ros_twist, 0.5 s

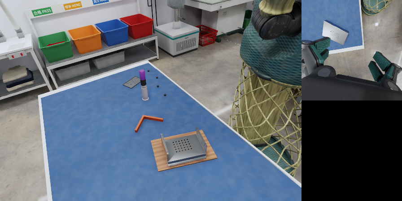R 685 -264 604, 0 0 -100, -1 100 0, 112. Base. Camera 956 -739 831, -79 -5 -61, 1 100 -9

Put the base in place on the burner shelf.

twist: {linear: {x: 0.024, y: 0.005, z: -0.118}, angular: {x: -0.08, y: 0.28, z: 0.01}}
gripper: {position: 0.074}
cmd_vel: {linear: {x: 0.000, y: 0.000}, angular: {z: 0.000}}
